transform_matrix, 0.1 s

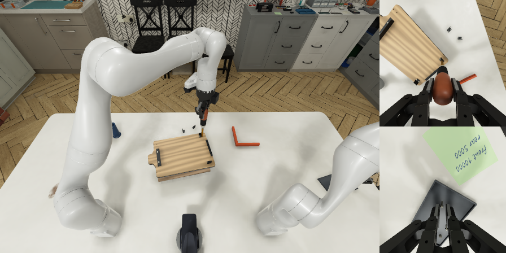R 237 -744 791, 0 0 -100, -69 -73 0, 12. L 454 -69 1026, 0 -1 -100, 86 -51 1, 34. Camera -84 -1 1581, 63 -1 -77, -1 -100 0
right matrix: 0.727 -0.687 -0.003 0.237 -0.687 -0.727 0.004 -0.744 -0.005 0.000 -1.000 0.791; gripper: 0.012
left matrix: 0.506 0.863 0.002 0.454 0.863 -0.506 -0.008 -0.069 -0.006 0.005 -1.000 1.026; gripper: 0.034

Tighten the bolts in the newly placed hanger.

right matrix: 0.510 -0.860 -0.002 0.238 -0.860 -0.510 0.004 -0.746 -0.005 0.000 -1.000 0.793
left matrix: 0.526 0.851 0.002 0.454 0.851 -0.526 -0.008 -0.070 -0.006 0.006 -1.000 1.031; gripper: 0.000
